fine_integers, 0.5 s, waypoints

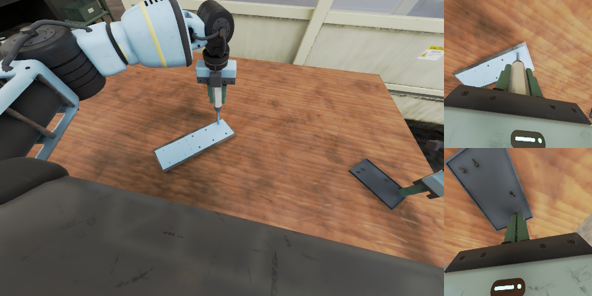R 445 -507 788, 0 0 -100, 52 -85 0, 2. L 596 122 898, 0 0 -100, 17 -99 0, 30. Base. Camera 198 15 1243, 51 12 -85, 22 -97 0
44549,-50686,78756,-30231,-8534,77,164,59632,12246,89810,31275,2652,-36,2955,0,0,0

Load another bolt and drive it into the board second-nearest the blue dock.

45080,-44943,82814,-27361,-10874,-36,3,56370,12403,89579,30697,2600,3877,1446,4,-34,0
